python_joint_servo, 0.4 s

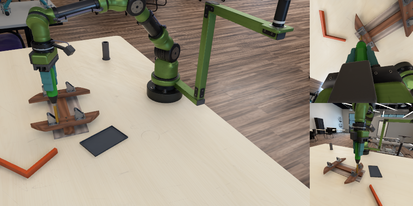R joints -23 37 -24 65 -15 97 2, 504 83 208, 0 0 -100, -50 -87 -1, 33. Camera 602 977 674, -42 -74 -54, -88 47 3
arm.servo_j([-0.397, 0.640, -0.412, 1.138, -0.265, 1.691, 0.027])
arm.gripper.move(0.033)

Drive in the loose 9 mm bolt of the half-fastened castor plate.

arm.servo_j([-0.396, 0.645, -0.410, 1.152, -0.254, 1.669, 0.033])
arm.gripper.move(0.000)
